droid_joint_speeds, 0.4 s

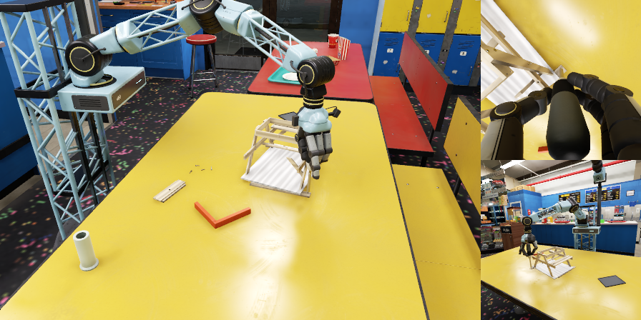R joints -5 68 -51 61 49 70 20, 893 -268 149, 1 -2 -100, 49 -87 2, 25, tips 0 -22 175, 30 18 177, 0 27 178, -30 95 176. Torso joints 509. Base. Camera 826 -1326 729, -12 86 -49, 99 14 -1

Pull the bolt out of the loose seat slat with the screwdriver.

[0.03, -0.02, 0.07, -0.01, -0.07, -0.03, -0.67, 0.94, 0.000, 0.000, 0.000, 0.000, 0.000, 0.000, 0.000, 0.000, 0.000, 0.000, 0.000, 0.000, 0.001, 0.000, 0.000, 0.000]
